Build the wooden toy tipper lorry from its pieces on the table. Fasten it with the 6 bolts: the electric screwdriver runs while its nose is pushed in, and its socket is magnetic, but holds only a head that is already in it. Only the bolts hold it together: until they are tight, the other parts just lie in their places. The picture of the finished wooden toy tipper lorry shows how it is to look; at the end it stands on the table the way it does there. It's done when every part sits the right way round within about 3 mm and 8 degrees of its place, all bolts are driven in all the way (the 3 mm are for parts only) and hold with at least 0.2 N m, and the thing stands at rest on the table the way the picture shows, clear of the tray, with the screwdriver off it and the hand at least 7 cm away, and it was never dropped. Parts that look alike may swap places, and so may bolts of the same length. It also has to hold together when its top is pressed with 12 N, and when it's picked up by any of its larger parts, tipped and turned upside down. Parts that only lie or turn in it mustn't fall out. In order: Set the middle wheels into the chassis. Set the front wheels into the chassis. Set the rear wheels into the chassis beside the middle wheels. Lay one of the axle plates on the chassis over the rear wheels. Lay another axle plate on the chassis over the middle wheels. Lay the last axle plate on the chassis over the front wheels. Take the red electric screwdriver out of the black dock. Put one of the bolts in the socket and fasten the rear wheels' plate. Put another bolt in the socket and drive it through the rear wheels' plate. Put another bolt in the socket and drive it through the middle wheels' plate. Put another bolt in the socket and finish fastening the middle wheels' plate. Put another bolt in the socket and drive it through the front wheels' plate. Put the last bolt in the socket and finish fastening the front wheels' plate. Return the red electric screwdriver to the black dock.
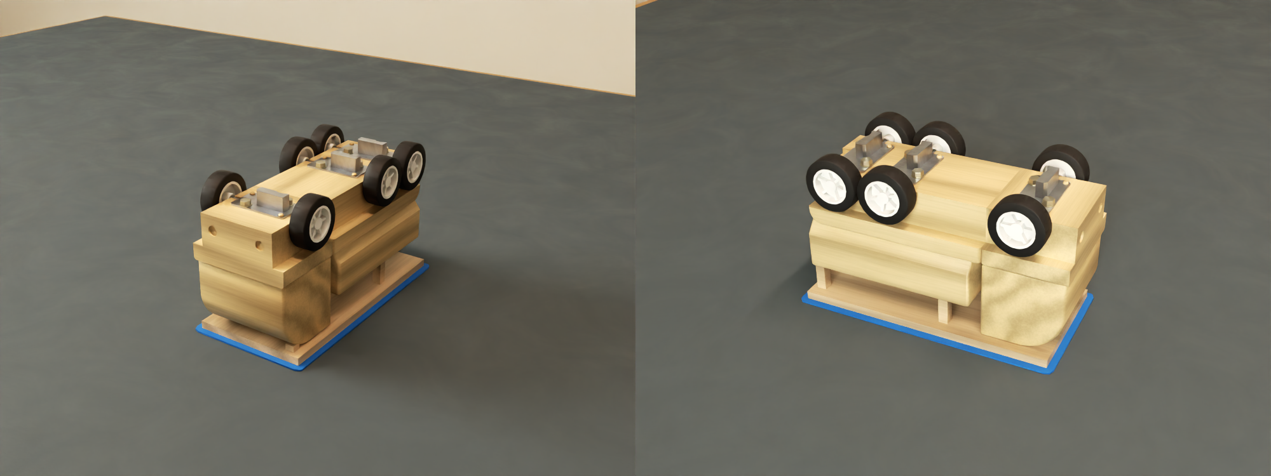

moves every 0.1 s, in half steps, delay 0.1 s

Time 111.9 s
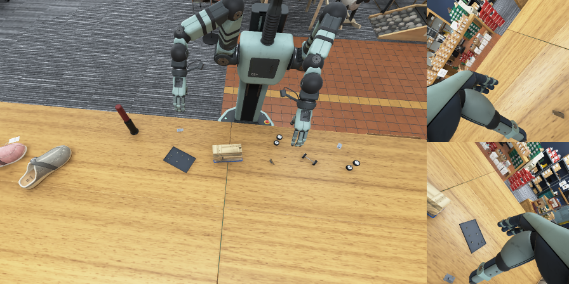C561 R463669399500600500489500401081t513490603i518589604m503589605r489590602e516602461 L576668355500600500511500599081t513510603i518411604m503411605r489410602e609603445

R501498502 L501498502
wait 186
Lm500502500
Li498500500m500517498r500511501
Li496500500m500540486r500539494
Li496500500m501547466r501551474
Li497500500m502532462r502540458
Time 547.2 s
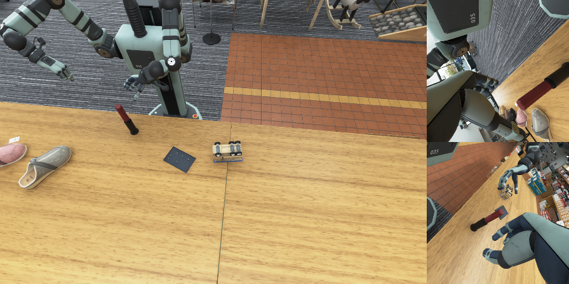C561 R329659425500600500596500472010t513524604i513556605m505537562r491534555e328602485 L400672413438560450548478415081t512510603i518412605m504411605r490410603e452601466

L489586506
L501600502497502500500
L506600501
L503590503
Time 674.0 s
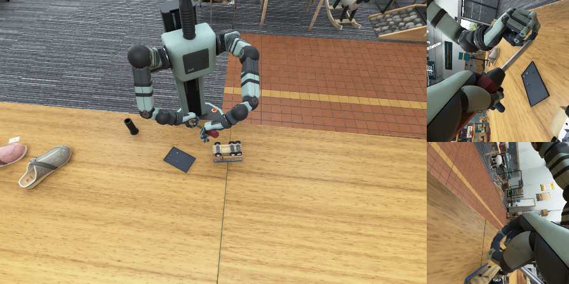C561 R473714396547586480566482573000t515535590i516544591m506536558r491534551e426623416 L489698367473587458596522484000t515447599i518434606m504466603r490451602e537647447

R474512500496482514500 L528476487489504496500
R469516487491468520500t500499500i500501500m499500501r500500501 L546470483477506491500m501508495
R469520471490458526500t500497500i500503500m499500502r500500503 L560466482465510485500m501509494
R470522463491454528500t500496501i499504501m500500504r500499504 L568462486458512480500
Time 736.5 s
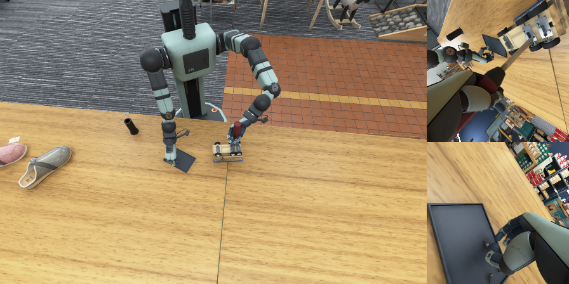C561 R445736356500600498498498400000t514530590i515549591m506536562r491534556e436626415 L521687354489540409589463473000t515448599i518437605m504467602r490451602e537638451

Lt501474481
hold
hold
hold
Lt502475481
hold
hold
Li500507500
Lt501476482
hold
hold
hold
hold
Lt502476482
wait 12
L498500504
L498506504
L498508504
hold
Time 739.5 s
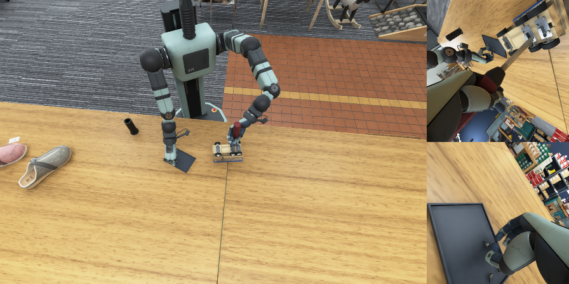C561 R445736356500600498498498400000t514530590i515549591m506536562r491534556e436626415 L521688354489540409589463473000t515447599i518435605m504467602r490451602e537639450

hold
hold
hold
hold
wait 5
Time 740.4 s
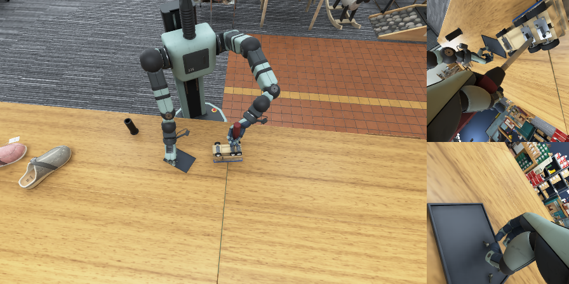C561 R445736356500600498498498400000t514530590i515549591m506536562r491534556e436626415 L521689354489540409589463473000t515447599i518435605m504467602r490451602e537639450

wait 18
Li500508499
hold
hold
Li500506500
hold
hold
Li500507500
hold
hold
hold
hold
hold
hold
hold
hold
hold
hold
hold
hold
hold
hold
hold
L498504504
L498508504
L501510504
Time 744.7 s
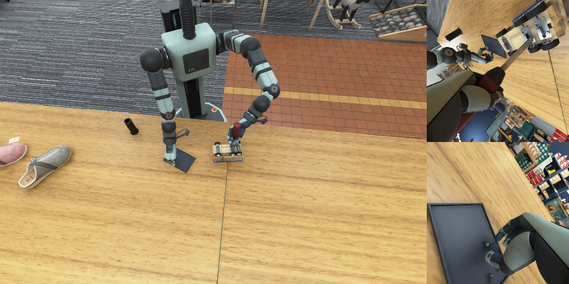C561 R445736356500600498498498400000t514530590i515549591m506536562r491534556e436626415 L521689354489540409589463473000t515447599i518435605m504467602r490451602e537639450

L501512504
hold
hold
L500508503
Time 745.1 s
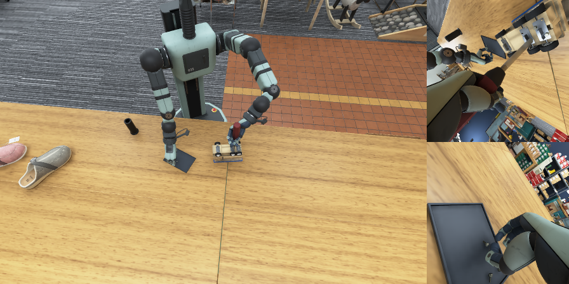C561 R445736356500600498498498400000t514530590i515549591m506536562r491534556e436627415 L521689354489540409589463473000t515447599i518435605m504467602r490451602e537640450

hold
hold
hold
hold
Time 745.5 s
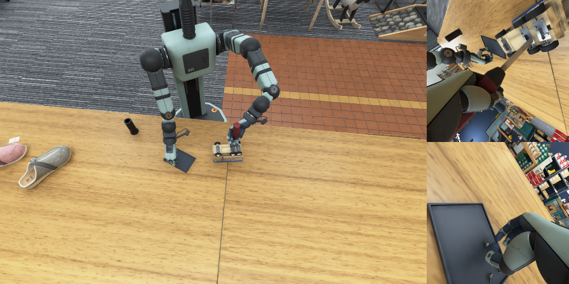C561 R445736356500600498498498400000t514530590i515549591m506536562r491534556e436627415 L521690354489540409589463473000t515447599i518435605m504467602r490451602e537640450

hold
hold
hold
R501502502 L500508503
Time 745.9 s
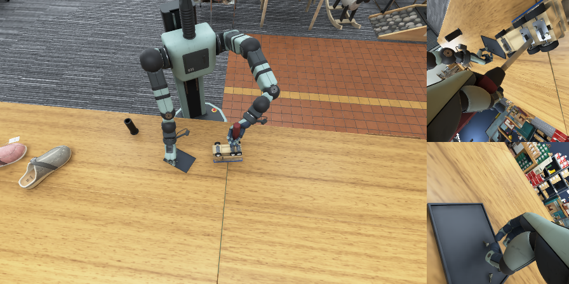C561 R445736356500600498498498400000t514530590i515549591m506536562r491534556e436627415 L521690354489540409589463473000t515447599i518435605m504467602r490451602e537640450

R506512501
R510522500
R508524501
R504520502499500498500
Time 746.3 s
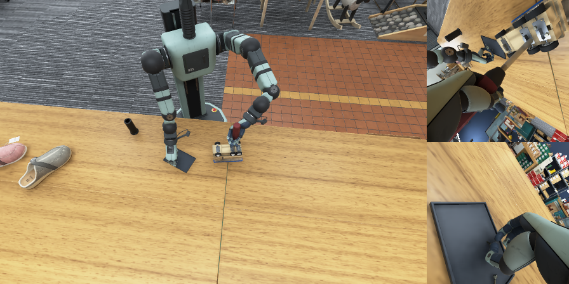C561 R446738356500600498498498400000t514530590i515549591m506536562r491534556e437629413 L521690354489540409589463473000t515447599i518435605m504467602r490451602e537640450

R501510502 L501508504
Ri500500501
L500508503
Rt500499501
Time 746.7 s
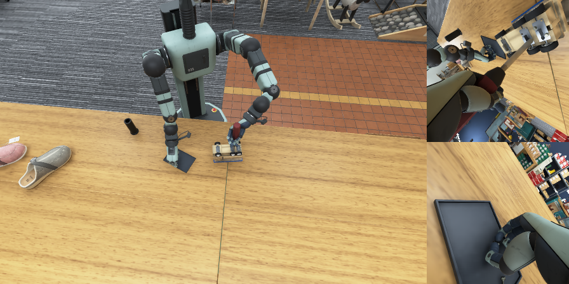C561 R447741356500600497497497400000t514531590i515549591m506536562r491534556e438631412 L521690354489540409589463473000t515447599i518435605m504467602r490451602e537640450

L500508503
L500510503
hold
hold
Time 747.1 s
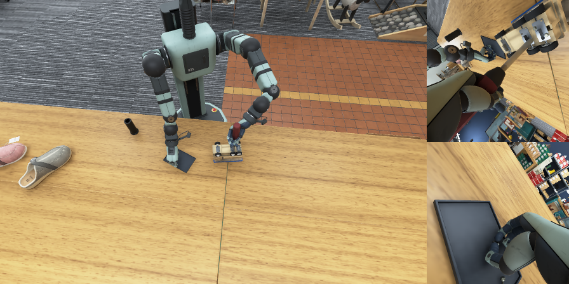C561 R447741356500600497497497400000t515530590i515548591m506536562r491534556e438631412 L521690354489540409589463473000t515447599i518435605m504467602r490451602e537640450

Rt500503501i500497501
Rt500504501i500496501
Rt500504500i500496500
Rt500504500i500496500
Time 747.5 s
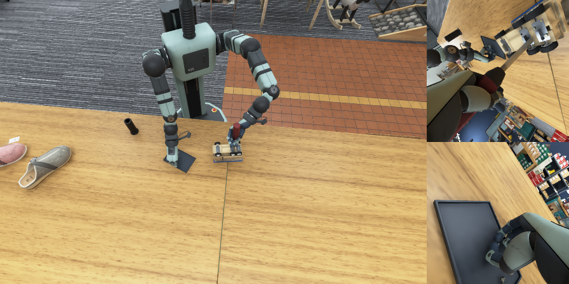C561 R447741356501600497497497400000t514532591i516546592m506536562r491534556e438631412 L521690354489540409589463473000t515447599i518435605m504467602r490451602e537640450

R500504503t500500499i500499500
Rt500501499i500499499m500500499r500500498 L500510503
Rm500500498
Rm500500497r500500498 Lt502476482m501506497
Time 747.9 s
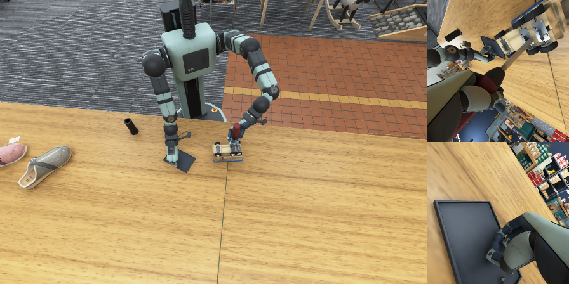C561 R447741356501600497497497400000t514533590i516545591m506536562r491534555e438631412 L521690354489540409589463473000t515447599i518435605m504466602r490451602e537640450

Rr500500498 Lm501507496
Rm500500498r500501498
hold
hold
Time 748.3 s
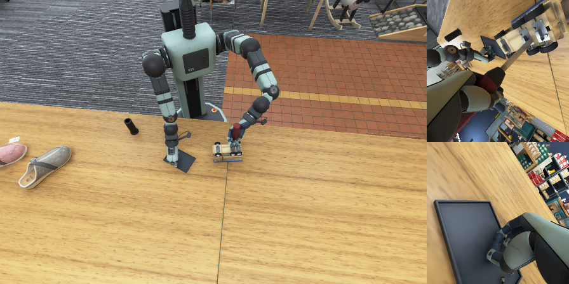C561 R447741356501600497497497400000t514534590i516545591m506536559r491534552e438631412 L521690354489540409589463473000t515447599i518435605m504466602r490451602e537640450

R500500503
R500494503
R500488503
R500484503
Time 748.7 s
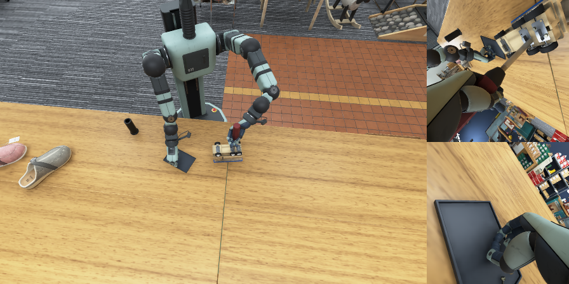C561 R447741356500600498497498400000t514534590i516545591m506536558r491535552e438630412 L521691354489540409589463473000t515447599i518435605m504466602r490451602e537640450

R500480503
R500476500
R500482500
hold
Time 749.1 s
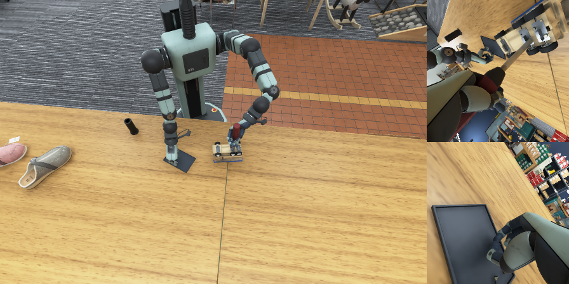C561 R447737356500600497497497400000t514534590i516545591m506536558r491535552e437627414 L521690354489540409589463473000t515447599i518435605m504466602r490451602e537640450

hold
hold
hold
hold
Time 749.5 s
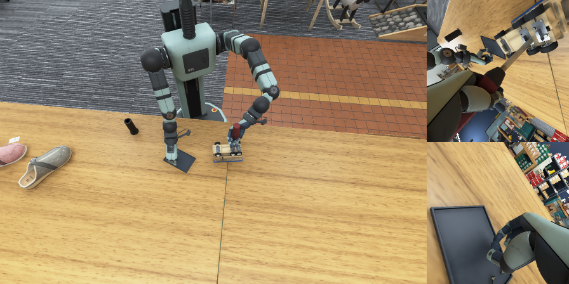C561 R447736356500600498498498400000t514534590i516545591m506536558r491535552e437627415 L521690354489540409589463473000t515447599i518435605m504466602r490451602e537640450

L500506503
L500500503
L500494503
Rt501501500 L501488504
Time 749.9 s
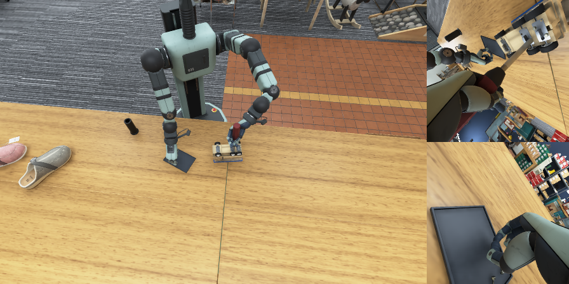C561 R447736356500600498497498400000t514534590i516545591m506536558r491535552e437627415 L521690354489540409589463473000t515447599i518435605m504466602r490451602e537640450

R500498503 L501480504m501508496
L499468506
Ri500498499 L498470507
L498482504m501508495
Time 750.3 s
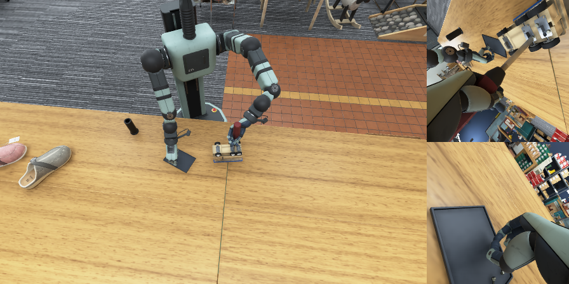C561 R447736356500600498497498400000t515534590i516545591m506536558r491535552e437627415 L521687354489540409589463473000t515447599i518435605m504466603r490451602e537638451

hold
hold
hold
hold
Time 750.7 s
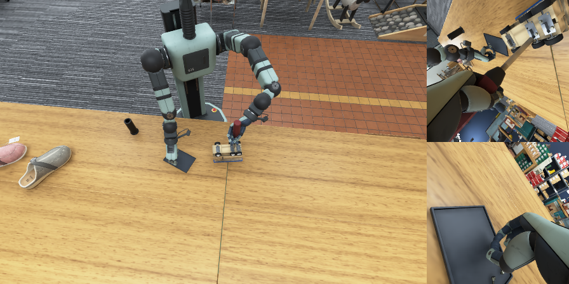C561 R447736356500600498497498400000t515534590i516545591m506536558r491535552e437627415 L521685353489540409589463473000t515447599i518435605m504467602r490451602e537638451

hold
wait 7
Rt499501499
hold
hold
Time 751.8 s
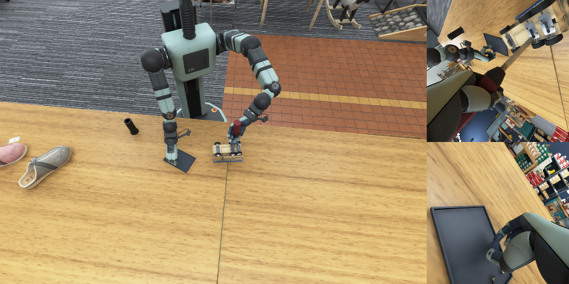C561 R447736356500600498497498400000t515534590i516545591m506536558r491535552e437627415 L521685354489540409589463473000t515447599i518435605m504467602r490451602e537638451

Rt500501500
hold
hold
hold
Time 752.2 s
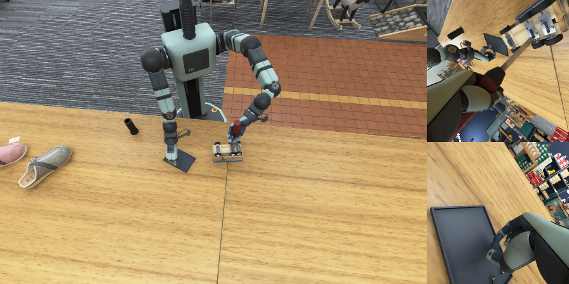C561 R447736356500600498497498400000t514534590i516545591m506536558r491535552e437627415 L521685354489540409589463473000t515447599i518435605m504467602r490451602e537638451

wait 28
R500496503
R503486510497490500500 L495496507503500503500
R505476519497478500500 L489492509505502506500
R507480531496462498500 L482494510508502509500
